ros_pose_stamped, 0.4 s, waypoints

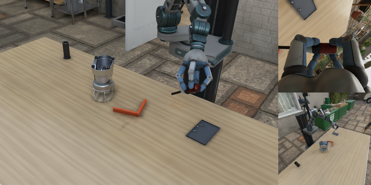R 618 297 233, 64 32 -70, 71 10 70, 49, tips 0 -34 156, 33 0 156, 0 35 156, -33 0 156. Base. Camera 1612 740 888, -68 -49 -54, -60 80 3
pose: {position: {x: 0.6184, y: 0.2967, z: 0.2333}, orientation: {x: 0.571, y: 0.724, z: 0.350, w: 0.167}}
gripper: {position: 0.0494}
thumb: {thumb_x: 0.0000, thumb_y: -0.0337, thumb_z: 0.1561}
index: {index_x: 0.0328, index_y: 0.0000, index_z: 0.1560}
middle: {middle_x: 0.0000, middle_y: 0.0347, middle_z: 0.1562}
ring: {ring_x: -0.0335, ring_y: 0.0000, ring_z: 0.1560}
base: {forward: 0.0000, left: 0.0000, turn_left: 0.000}

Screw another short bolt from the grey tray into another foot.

pose: {position: {x: 0.6094, y: 0.4319, z: 0.1629}, orientation: {x: 0.443, y: 0.852, z: 0.258, w: 0.112}}
gripper: {position: 0.0343}
thumb: {thumb_x: 0.0000, thumb_y: -0.0099, thumb_z: 0.1452}
index: {index_x: -0.0022, index_y: -0.0110, index_z: 0.1370}
middle: {middle_x: -0.0010, middle_y: 0.0037, middle_z: 0.1402}
ring: {ring_x: 0.0055, ring_y: -0.0110, ring_z: 0.1331}
